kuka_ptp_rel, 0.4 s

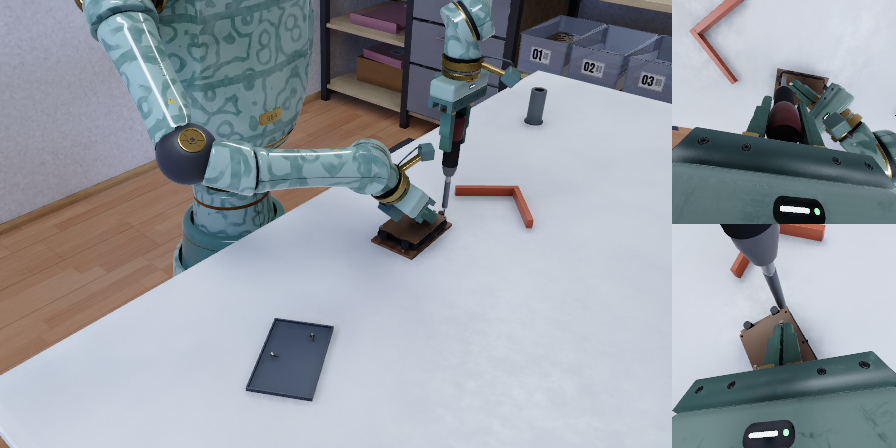R joints 57 17 -80 80 -125 43 -31, 486 80 802, 18 68 -71, 97 -25 0, 2. L joints 102 27 -106 92 -113 91 38, 500 114 950, -1 0 -100, 0 -100 0, 34. Torso joints 331. Base. Camera 1022 -779 1446, -55 62 -55, 75 67 0

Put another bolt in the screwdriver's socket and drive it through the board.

R: PTP_REL {A1 0.02, A2 0.17, A3 0.00, A4 0.37, A5 -0.24, A6 0.09, A7 0.28}
R: GRIP(0.0)
L: PTP_REL {A1 -0.25, A2 -0.08, A3 -0.06, A4 -0.12, A5 -0.13, A6 -0.21, A7 0.10}
L: GRIP(24.5)
